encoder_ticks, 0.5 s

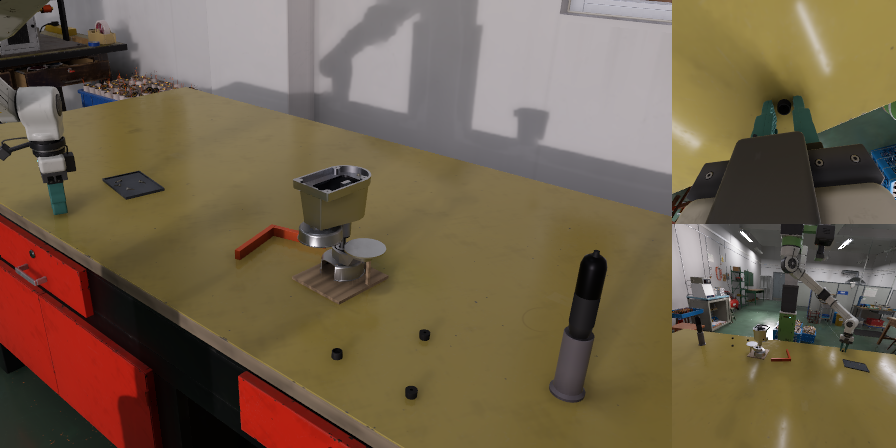R joints -113 61 109 52 -76 -59 73, 425 512 774, 0 0 -100, -34 -94 0, 24. Torso joints 564. Base. Camera -126 -796 1346, 67 60 -43, 67 -74 2
758,2747,3287,2638,1179,1382,2878,24,564,0,0,2048

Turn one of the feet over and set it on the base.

758,2746,3286,2637,1178,1381,2876,11,564,0,0,2048
